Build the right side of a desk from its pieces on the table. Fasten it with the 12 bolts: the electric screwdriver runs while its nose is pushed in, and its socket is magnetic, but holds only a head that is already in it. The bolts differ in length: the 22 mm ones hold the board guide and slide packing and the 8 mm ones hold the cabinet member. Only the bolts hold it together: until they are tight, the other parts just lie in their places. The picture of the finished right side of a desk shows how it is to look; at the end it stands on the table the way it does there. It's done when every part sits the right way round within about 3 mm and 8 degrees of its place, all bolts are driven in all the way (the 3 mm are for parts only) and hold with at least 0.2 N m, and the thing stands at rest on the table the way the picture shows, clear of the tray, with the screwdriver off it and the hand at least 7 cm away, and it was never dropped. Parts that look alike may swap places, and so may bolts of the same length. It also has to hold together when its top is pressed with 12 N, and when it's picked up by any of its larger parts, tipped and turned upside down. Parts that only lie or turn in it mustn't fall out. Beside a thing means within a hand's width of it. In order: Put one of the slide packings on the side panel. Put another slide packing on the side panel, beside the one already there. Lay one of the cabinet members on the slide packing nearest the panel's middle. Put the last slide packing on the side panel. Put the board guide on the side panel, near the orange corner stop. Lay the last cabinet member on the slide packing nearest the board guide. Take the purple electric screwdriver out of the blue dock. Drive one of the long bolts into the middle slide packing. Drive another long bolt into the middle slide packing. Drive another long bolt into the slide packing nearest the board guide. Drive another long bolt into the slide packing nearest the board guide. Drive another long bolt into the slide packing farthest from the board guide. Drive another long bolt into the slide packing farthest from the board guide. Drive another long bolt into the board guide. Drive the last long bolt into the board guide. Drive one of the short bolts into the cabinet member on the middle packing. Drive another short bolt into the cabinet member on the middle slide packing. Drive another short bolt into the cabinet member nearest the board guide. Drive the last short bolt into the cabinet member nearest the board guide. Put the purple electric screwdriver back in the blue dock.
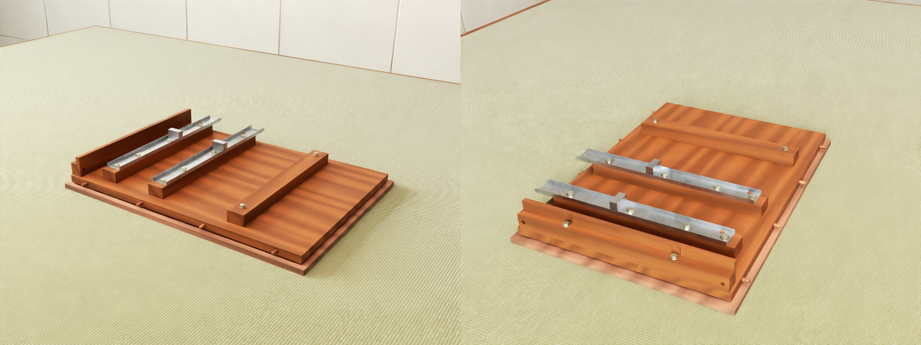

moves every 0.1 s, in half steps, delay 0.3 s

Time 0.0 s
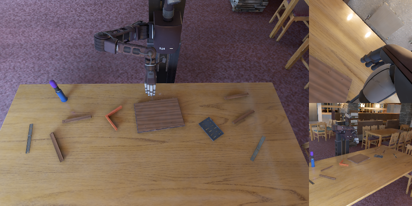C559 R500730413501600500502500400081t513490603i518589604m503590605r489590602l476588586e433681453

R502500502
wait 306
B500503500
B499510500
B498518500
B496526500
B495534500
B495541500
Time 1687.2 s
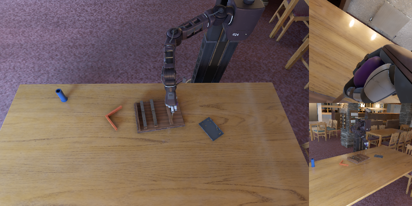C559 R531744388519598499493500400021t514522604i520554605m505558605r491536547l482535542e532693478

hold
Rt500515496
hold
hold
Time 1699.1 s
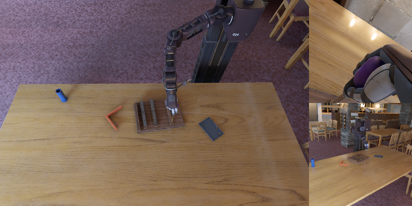C559 R533749388519598499493500400021t513522604i520554605m505558604r491536547l482535542e532695478

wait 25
R502494502
hold
R500494502
R500498504
hold
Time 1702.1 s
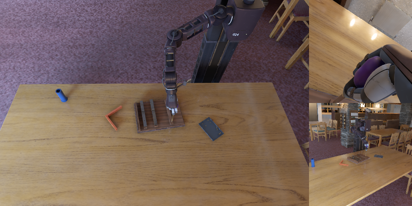C559 R533749388519598499493500400021t513522604i520554605m505558604r491536547l482535542e532695478

R502500502
R502502502
R502506502
R502508502
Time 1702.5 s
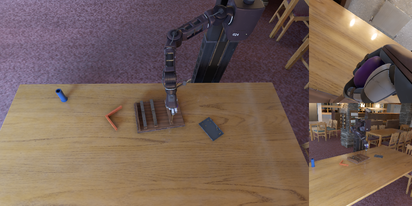C559 R532749388519598499493500400021t513522604i520554605m505558604r491536547l482535542e532695478

R502508502
R504508502
R504506502
R504506502m500491497
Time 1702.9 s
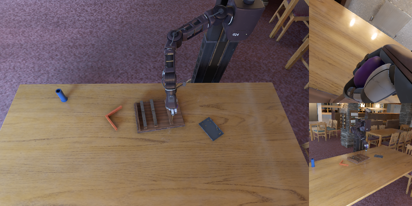C559 R532752388519598499493500400021t513522604i520554605m505558604r491536547l482535542e533696478

R502504502
R502502502
R502496502
hold
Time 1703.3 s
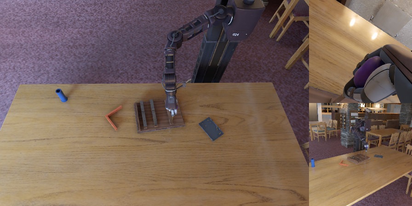C559 R532753388519598499493500400021t513522604i520554605m505558605r491536547l482535542e533697477

R502496502
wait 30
Rm499490496
hold
hold
hold
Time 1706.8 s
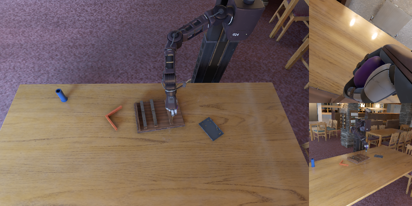C559 R532753388519598499493500400021t513522604i520554605m505558605r491536547l482535542e533697477

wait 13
Rt499515496
hold
hold
hold
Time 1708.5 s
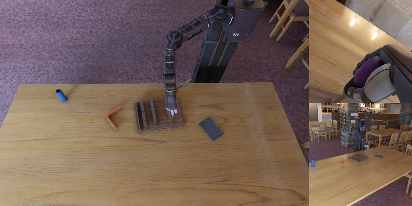C559 R532753388519598499493500400021t513522604i520554605m504558605r491536547l482535542e533697477

R502500502t501524491i499491497m500486494
R502504502t502526490i499490497
R502508502500502500500t502528489i498488496m500483493
R500512502
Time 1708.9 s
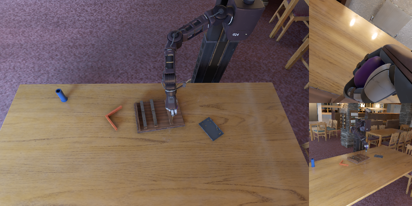C559 R532753388519598499493500400020t513523604i520553605m504558604r491536547l482535542e533697477

R500516502
R502518502
R502520502
R502522502t501527489
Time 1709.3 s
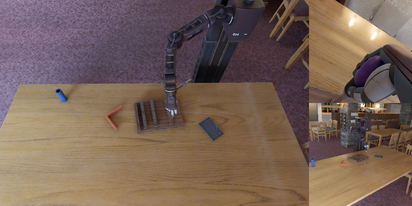C559 R532754388520598498492499400020t513523604i520553605m505557604r491536547l482535542e533697477

R500526502
R502526502
R502528504502502502500t502528489i498488496m500485495
hold
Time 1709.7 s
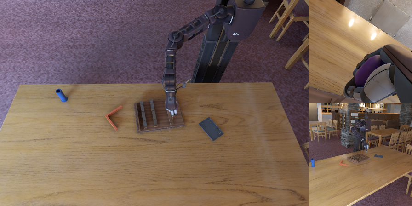C559 R532754388520598497492499400019t514523604i520553604m505557604r491536547l482535542e534698477

hold
hold
R502526502
hold
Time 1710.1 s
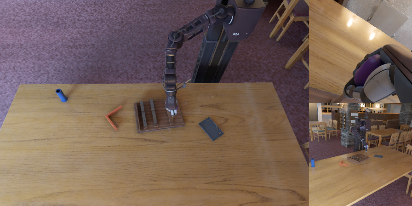C559 R532755388519598496491498400019t516523604i520553605m505557604r491536547l482535542e533698477

hold
R502526502504500500500
hold
R502526502
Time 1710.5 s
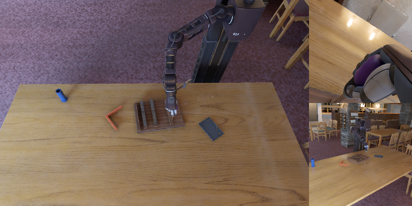C559 R532755388519598496491498400019t516523604i520553605m505557604r491536547l482535542e533698477

R502528502504502500500
hold
hold
hold
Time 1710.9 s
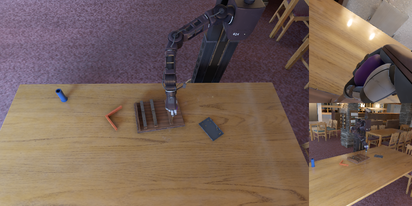C559 R532755388520598496490498401019t516523604i520553605m505557604r491536547l482535542e533698477

hold
hold
hold
hold
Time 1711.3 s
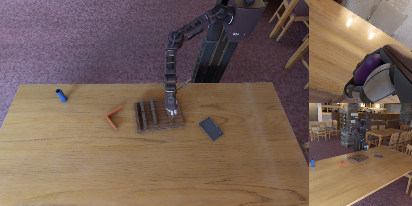C559 R532755388520598496490498401019t517523604i520553605m505557604r491536547l482535542e533698477

R502528502
R502528502504502502500
hold
hold
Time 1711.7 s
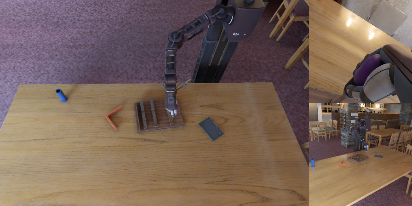C559 R532755388520598496490498401019t517523604i520553605m505557604r491536547l482535542e533698477

hold
hold
hold
R500528502504500500500
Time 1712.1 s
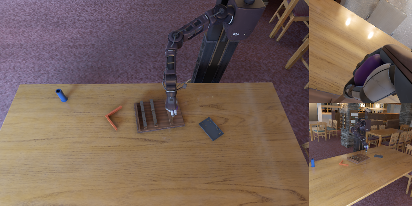C559 R532755388519598496489498401019t517523604i520553605m505556604r491536547l482535542e533698477

hold
hold
hold
hold
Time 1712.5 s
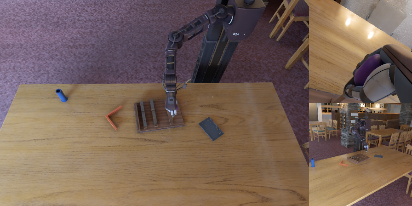C559 R532756388519598496488498401019t517523604i520553605m505556604r491536547l482535542e534698477

R504528502504502502500
hold
hold
hold
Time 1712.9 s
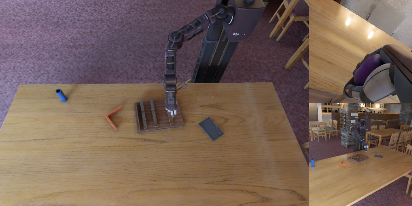C559 R532756387519598496488498401019t517523604i520553605m505556604r491536547l482535542e533698477

R500528502504500500500
hold
hold
hold
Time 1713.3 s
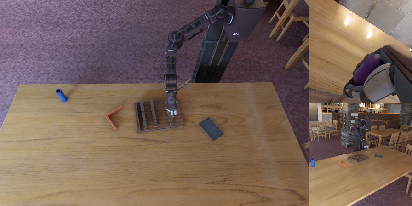C559 R532756387519598495487498401019t517523604i520553605m505556604r491536547l482535542e533698477

hold
R502528504
R502528504504502500500
hold
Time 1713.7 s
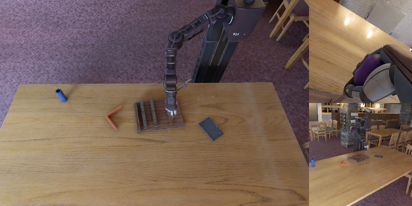C559 R532756387519598495487498401019t517523604i520553605m505556604r491536547l482535542e534698477

hold
R502526502
hold
hold
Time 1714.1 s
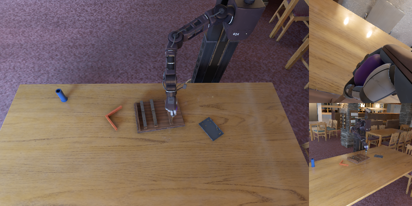C559 R532756388520598495486498401018t517523604i520553605m505556604r491536547l482535542e533698477

R504526502504500502500
hold
hold
R500524504504502500500
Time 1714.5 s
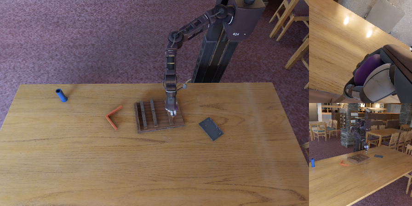C559 R532756387519598495486498401018t517523604i520553605m505556604r491536547l482535542e533698477

hold
hold
R500500498500500500500
Rt499526489
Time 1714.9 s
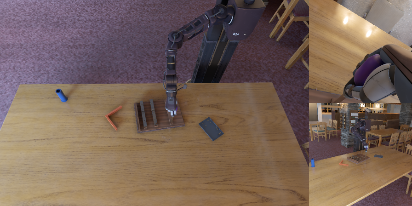C559 R533757388520598495485498401016t516524604i519548604m505556604r491537547l482535542e533698477

Rt498525489
Rt497526489
hold
hold
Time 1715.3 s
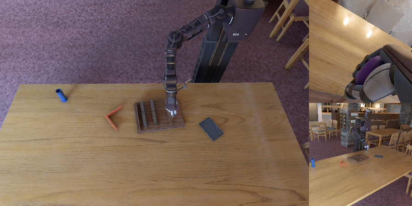C559 R533756387521598495485498401015t518524604i519549604m505555604r491536546l482535542e533698478

hold
R498508502
hold
R500506502t497523491i499493497m500489496
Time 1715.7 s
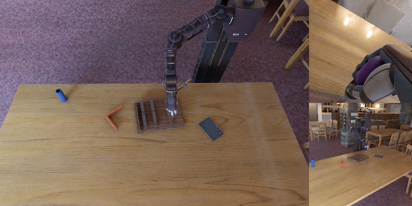C559 R533756387521598495485498401015t517524604i519549604m505555604r491536546l482535542e533698478

R500504500t496521492i499495498
Rt499513496i499498499m499494498
Rt503503500i500501501m499499500
Rt501499500i500502500m499502500
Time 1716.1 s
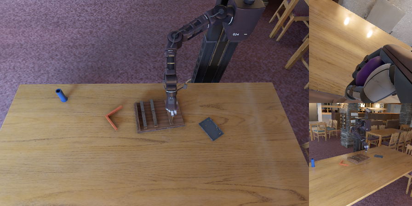C559 R533756387521598496486499401017t514522604i519547603m506556605r491537547l482535542e533698478

Rt500497500i500504500m500504500
Rt500497500
hold
Rt499499500i500501500m500499500
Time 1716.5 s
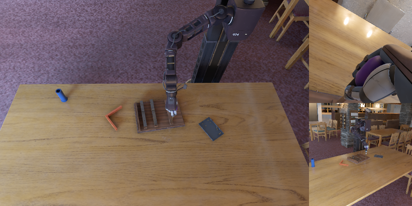C559 R533756387520598495485498401021t518521604i519551604m505558605r491536547l482535542e533698478

hold
Rt497496500i500506501m500502500r500500502l500499502
Rt496496500i500507501r500498506l500498504
Rt495497500i500506501l500499503
Rt496498500r500497507l501499505
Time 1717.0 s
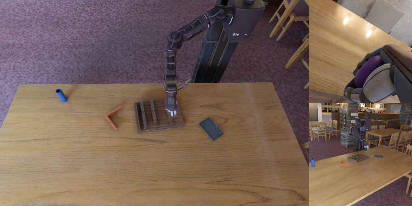C559 R532756387520598495485498401027t516518604i519555604m505559605r491536547l482535543e533698478

R502506504502500502500t497499500i501502500m500501500r500499507
R500506504502500504500r500500506
R500504502502500506500r500501505l500500501
R502504502502500506500i500501500r500501504l500500501
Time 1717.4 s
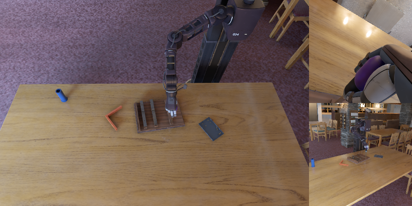C559 R532756387519598495485498401034t511514604i520561605m505562605r491533555l482533548e533698478

R502504502502500506500t500501500
Rt501501500r500501501
Rt501502500r500502500
Rr500501498
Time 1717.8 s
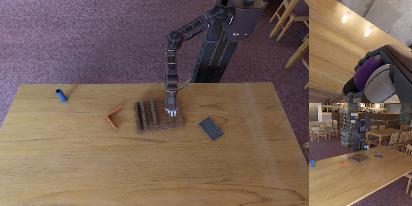C559 R532756387515599496485498401035t511514604i520562605m505562605r491534560l482533550e533698478

Rt501503500i500499500r500499496
Rt502508499i499496500m500497500l500500499
Rt502514497i499493499m500494498r500500497l501500498
Rt502517496i499493498m500492498r500500497
Rt501512497i500497499m500496499l501500498
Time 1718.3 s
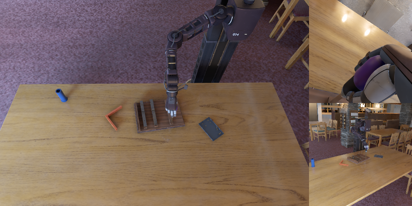C559 R532756387515599496485498401033t512516604i520562605m505562605r491534557l482533550e533697478

Rt501515496i500498499m500497499r500500497l501500498
Ri500498500l500500498
Rt501518496i500495500m500494499r500500498l500500498
Rr500500498l500500498
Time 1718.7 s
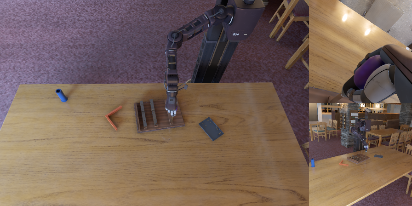C559 R532756388515599497485499401024t513520604i519555604m505557604r491534553l483533547e533697478

Rr500500498
Rt501518495r500500498l500501498
Rr500500498
Rr500501498
Rr500501498l500501499
hold
Rr500501499
R504504498r500501499l500501500
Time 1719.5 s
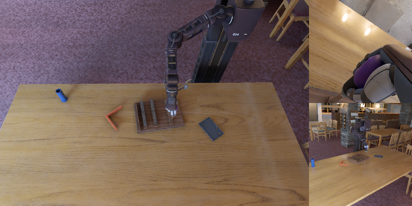C559 R532756387515599497485499401023t513520604i520554605m506556604r492535548l482534543e533697478

R502506500498498500500
R502504500498492500500r500501499
R502502500500486500500
R502498498500480500500
R502496498500476500500t502518495
R502494500498478500500
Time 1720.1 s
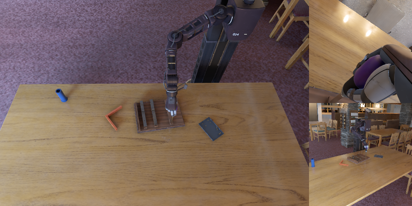C559 R532756388515599497490499401023t512520604i520554605m506556604r492536547l482535543e533698477

R502492500498492500500
R502488502498506500500
R502484502498516500500
R504482500498516500500i499496498
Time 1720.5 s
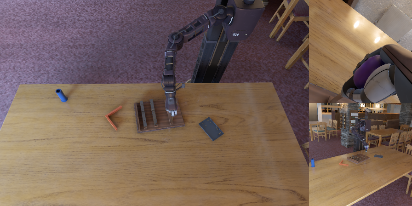C559 R532755387516599499501499400023t513520604i520554605m506556605r492536547l482535543e534699476

R504484502498512500500t501517495m499494497
hold
hold
hold
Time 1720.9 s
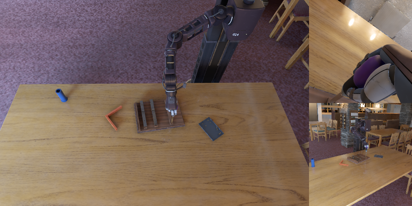C559 R532753387516599497493498400023t513521604i520555604m505557605r492536547l482535543e533697477

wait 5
Rm500493498
hold
hold
hold
hold
Rt500516496
hold
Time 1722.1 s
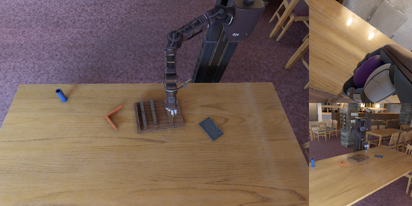C559 R532753387516599497492498400023t513521604i519555604m505557604r492536547l482535543e533697478

hold
Rt501516495m500493497
hold
hold
hold
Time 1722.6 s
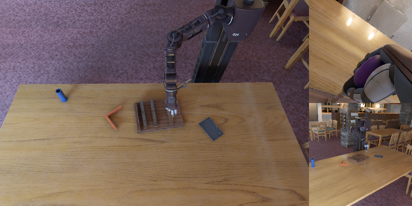C559 R532753387516599497492498400023t513521604i519555604m505557604r492536547l482535543e533697478

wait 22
Rm500492497
hold
hold
hold
hold
hold
hold
hold
hold
hold
hold
hold
hold
hold
hold
hold
hold
hold
hold
Ri499495499
hold
hold
hold
hold
hold
hold
hold
hold
hold
hold
hold
hold
hold
hold
hold
hold
hold
R504494502
R506486502
R516476502500498502500
R528470500500492502500
R542468495502486500500
R564470489502478500500
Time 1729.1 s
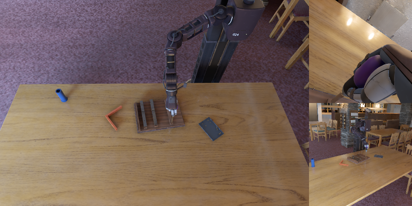C559 R532752387515599497492498400023t513521604i519555605m505557604r492536547l482535543e532696478

R582478489500470500500
R594486489500464500500
R598492489500462500500e520502470
R596496489500462500500
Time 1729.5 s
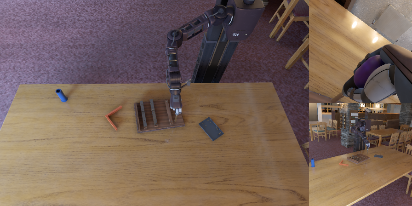C559 R542747386515599500503499400023t513521604i519555605m505557604r492536547l482535543e534695476

R594496489500462500500
R594496487502462500500
R598496487502462500500
R600496489500460500500
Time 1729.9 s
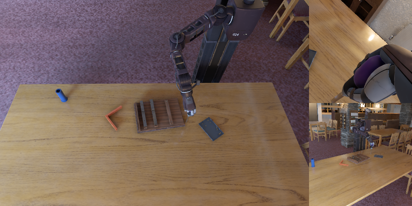C559 R560746383514599503528499404023t513521604i519555605m505557604r492536547l482535543e538697469

R600496489500460500500
R594496489500462500500
R594496489500464500500e553502453
R594498489500464500500
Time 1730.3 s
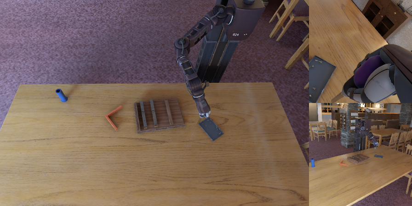C559 R579746381513599508552500415023t513521604i519555605m505557604r492536547l482535543e546699461

R592502489500464500500
R582514489500468500500
R566528491500474500500
R544540495500482500500
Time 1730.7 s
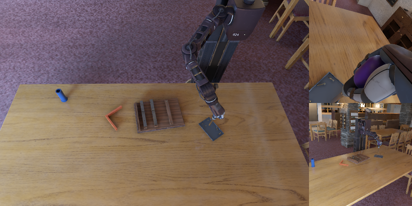C559 R597746378510599511572500431023t513521604i519555605m505557604r492536547l482535543e558700451

R524544498500490500500
R510538502
R504528502
R502514504498500502500t501515496
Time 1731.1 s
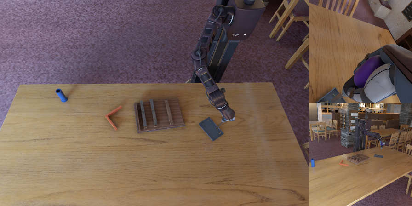C559 R608753376509599513582500443023t513521604i519555605m505557604r492536547l482535543e569703446

hold
hold
hold
hold
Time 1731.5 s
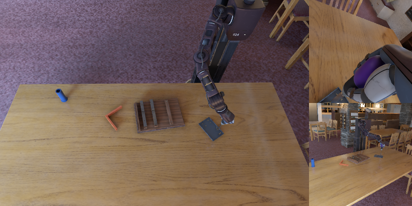C559 R609758376508599513583501444023t513521604i519555605m505557604r492536547l482535543e570705446

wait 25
Rt500515496
hold
hold
hold
hold
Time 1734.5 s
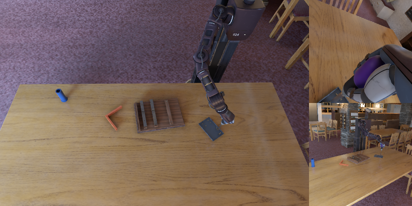C559 R609758376508599513583501444023t512521604i519555605m505557604r492536547l482535543e570705447

Rt501515496
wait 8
R502496504
hold
R502498506t502515496
R502502508
R502504512
